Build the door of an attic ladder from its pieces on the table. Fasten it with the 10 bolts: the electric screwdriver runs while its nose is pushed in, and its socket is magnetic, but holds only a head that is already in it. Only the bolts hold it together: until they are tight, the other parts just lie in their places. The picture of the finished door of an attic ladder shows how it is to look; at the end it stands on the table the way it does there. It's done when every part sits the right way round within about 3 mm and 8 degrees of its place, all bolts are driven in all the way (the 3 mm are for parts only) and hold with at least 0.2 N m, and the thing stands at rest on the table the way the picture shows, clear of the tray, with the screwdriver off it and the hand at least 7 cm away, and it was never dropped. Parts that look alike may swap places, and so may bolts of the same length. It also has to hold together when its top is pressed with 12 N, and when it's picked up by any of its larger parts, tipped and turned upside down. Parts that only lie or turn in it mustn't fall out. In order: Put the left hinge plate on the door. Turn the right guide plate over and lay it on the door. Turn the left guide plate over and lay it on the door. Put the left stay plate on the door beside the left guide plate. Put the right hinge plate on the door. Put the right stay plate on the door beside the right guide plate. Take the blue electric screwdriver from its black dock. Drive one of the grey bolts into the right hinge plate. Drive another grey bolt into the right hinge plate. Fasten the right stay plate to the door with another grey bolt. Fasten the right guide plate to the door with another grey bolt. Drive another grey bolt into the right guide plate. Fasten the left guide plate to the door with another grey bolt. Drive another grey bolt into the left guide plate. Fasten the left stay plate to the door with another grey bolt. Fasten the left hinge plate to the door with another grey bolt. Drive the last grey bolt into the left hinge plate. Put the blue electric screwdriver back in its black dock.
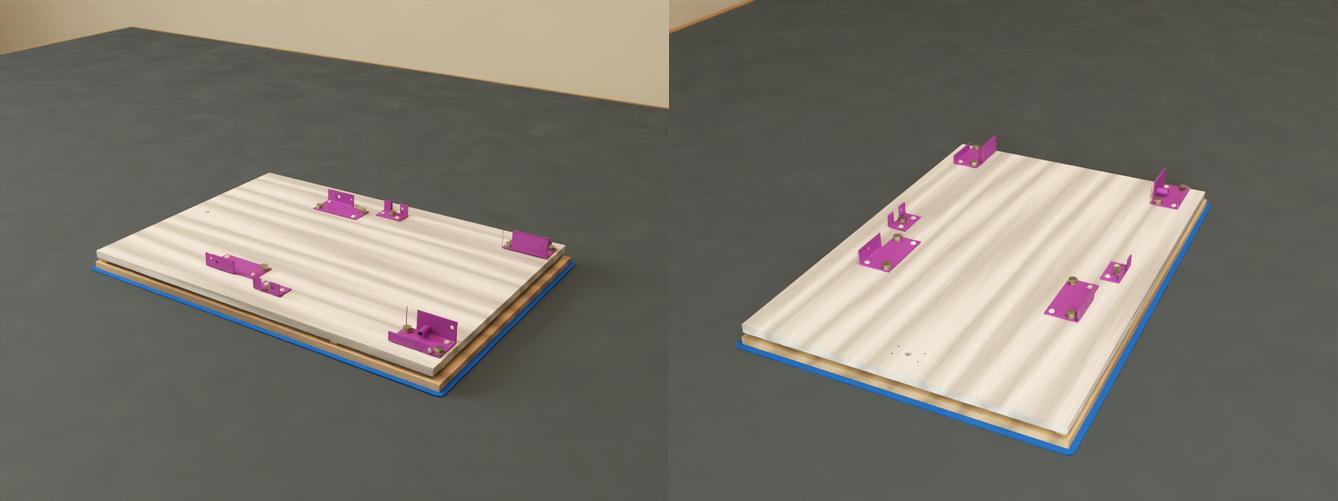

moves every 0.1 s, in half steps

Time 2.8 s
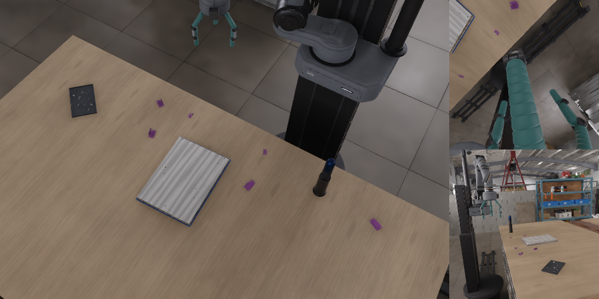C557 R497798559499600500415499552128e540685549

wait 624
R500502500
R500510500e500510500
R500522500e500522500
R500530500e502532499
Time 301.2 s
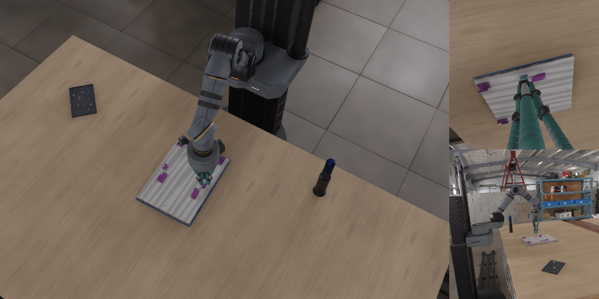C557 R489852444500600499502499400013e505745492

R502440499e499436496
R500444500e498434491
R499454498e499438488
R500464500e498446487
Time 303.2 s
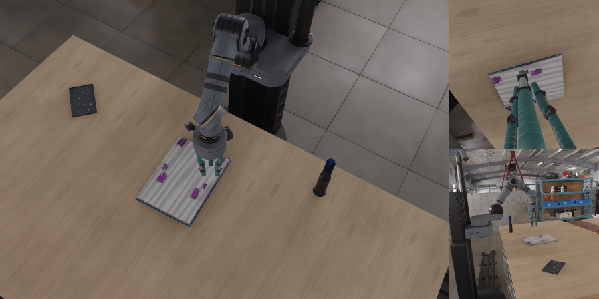C557 R497832444500600499498499400041e510728494

R586462498500516500500
R593460498502518499500
R594458499503518500500
R593458498501518502500
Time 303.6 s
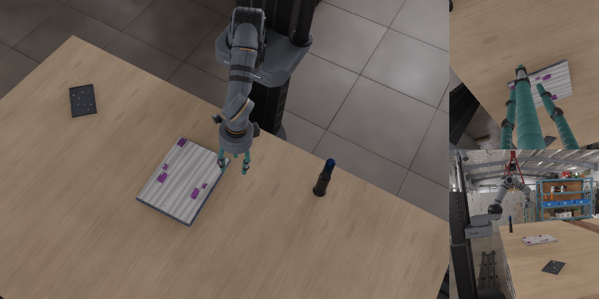C557 R514824444500600499487499401063e522725497

R592456496500518500500
R592456499502518499500
R593458498502518499500
R595460497500516500500
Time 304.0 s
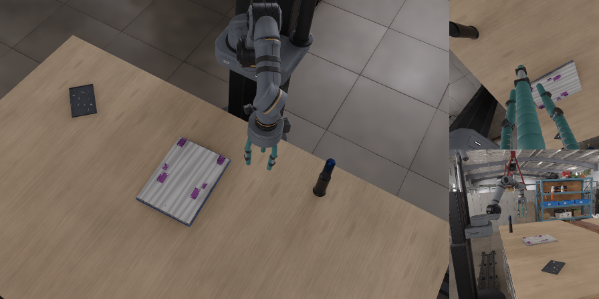C557 R537813443500600500471500404062e533724500

R596462498500516500500
R596466501499518498500
R596472498499518498500
R599478499502518499500
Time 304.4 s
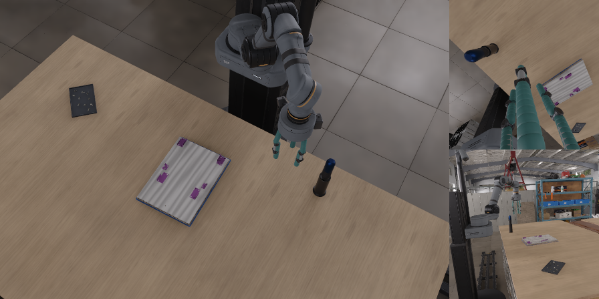C557 R555806443500600499460499408062e544724500

R599484499502518499500
R599490499500516500500
R594498499500514500500
R582508499499512498500
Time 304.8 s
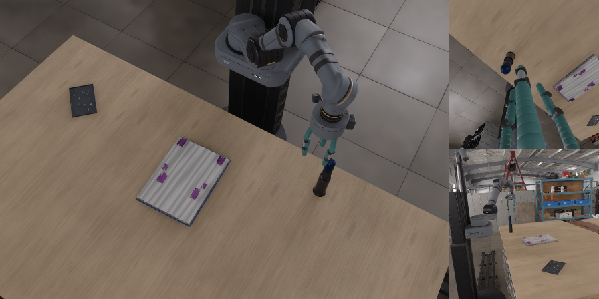C557 R579803443499600500447500415062e557729497

R563520498499508498500
R544524499499504498500
R524522499
R510516500
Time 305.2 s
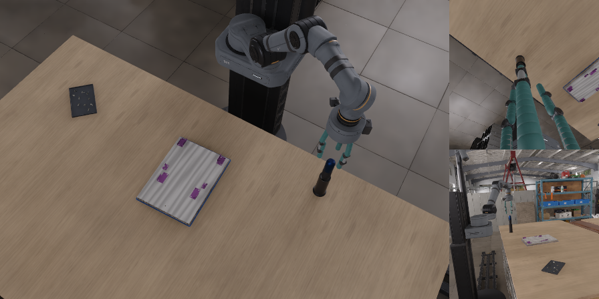C557 R590808443499600500443500418062e563732495

hold
hold
hold
R500500500
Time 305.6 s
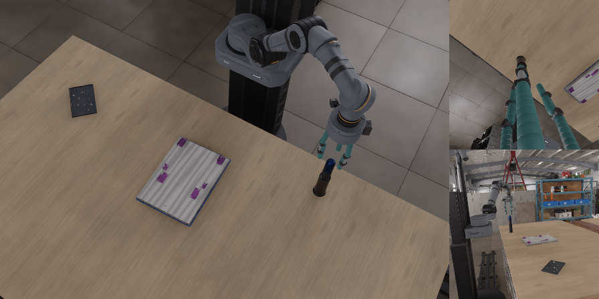C557 R590809443500600500444500417062e563732495

Re508498501
hold
hold
hold
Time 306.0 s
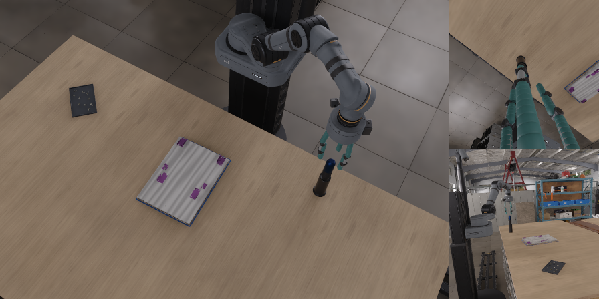C557 R590809443500600500444500417062e564732496

hold
hold
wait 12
R500502500500502500500
R500506500
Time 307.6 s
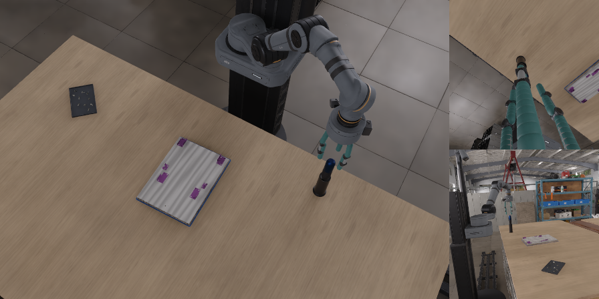C557 R590809443500600500443500418062e564732496

R502516499
R502528499
R502542499
R502552499
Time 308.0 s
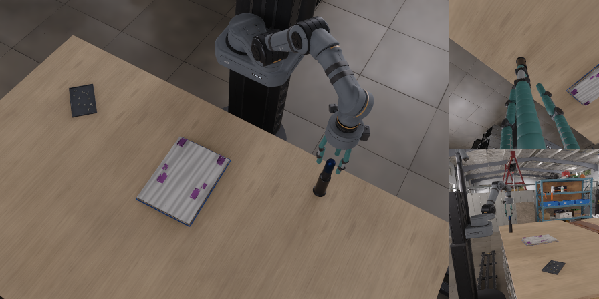C557 R590817443500600500443500418062e565733495

R502556499
R500556500500500500500
R500548500
R500532500
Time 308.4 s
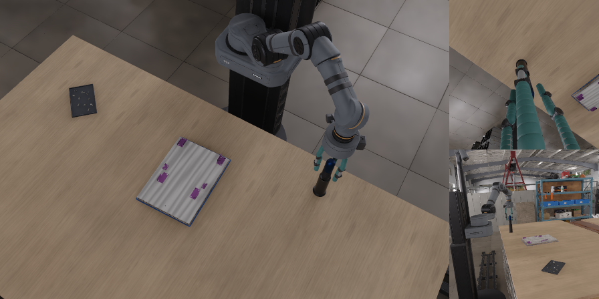C557 R591827442500600500443500418062e566735492

R501520502
hold
R500502500
hold
R500500500500500500460
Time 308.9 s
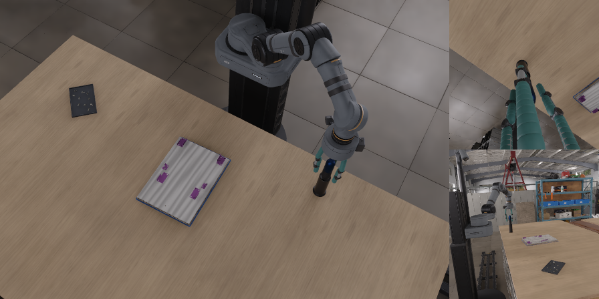C557 R591830443500600500443500418062e566736492

R500500500500500500460
R500500500500500500460
R500500500500500500460
R500500500500500500465
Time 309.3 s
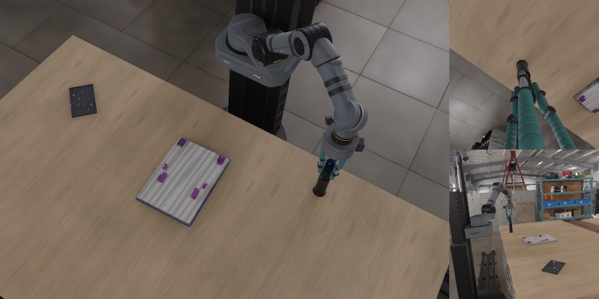C557 R591830443500600500443500418036e566736492

hold
hold
hold
hold
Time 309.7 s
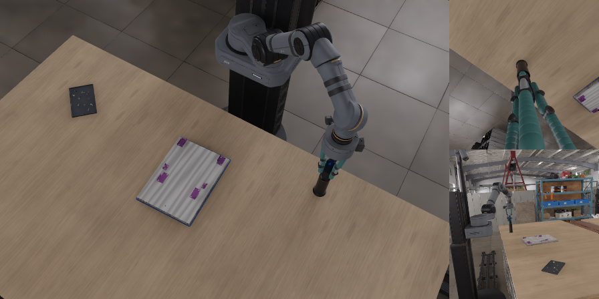C557 R591830443500600500443500418031e566736492

hold
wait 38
R502498499
R500492500
R500482500
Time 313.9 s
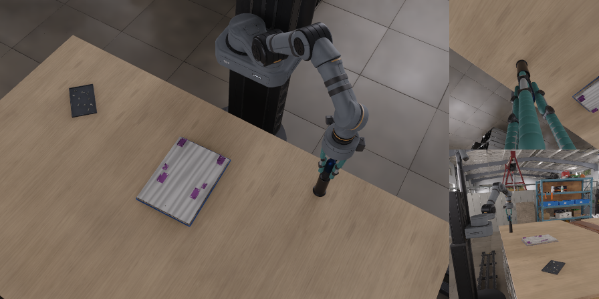C557 R591829443500600500443500418031e566735492

R500466500
R499450498
R500438500
R500432500
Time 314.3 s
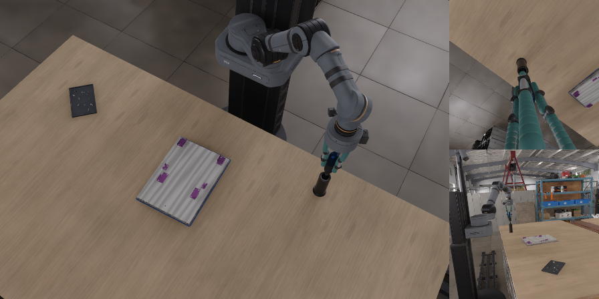C557 R591819442500600500443500418031e565733494

R500432500
R500432500
R500436500
R502444499
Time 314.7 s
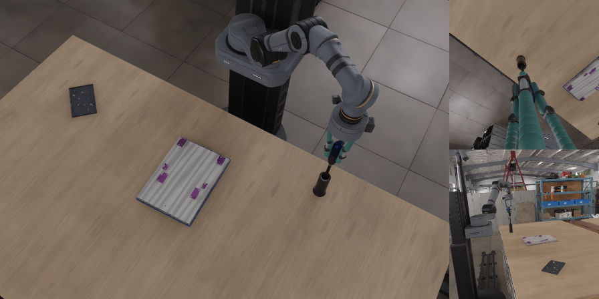C557 R591803442500600500443500418031e564732495

R502458499
R502472499
R500486500
R500494500
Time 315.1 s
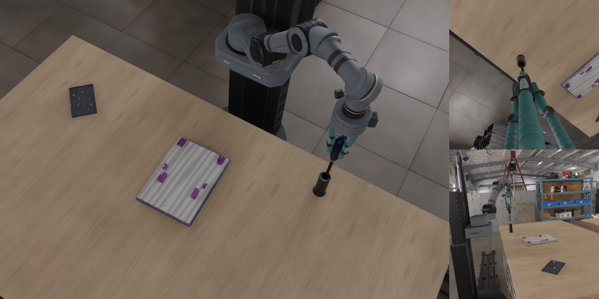C557 R591798442500600500443500418031e564733494

hold
hold
hold
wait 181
B500496500
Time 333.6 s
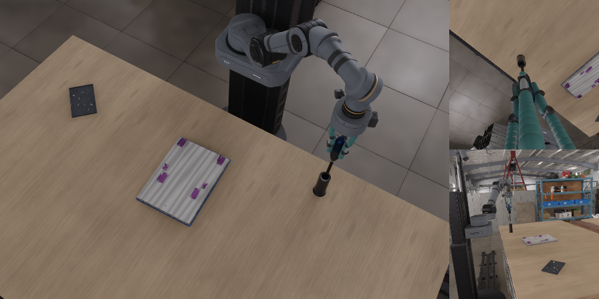C557 R591798442500600500443500418031e564734494

B500486500
B500473500
B500460500
B500449500
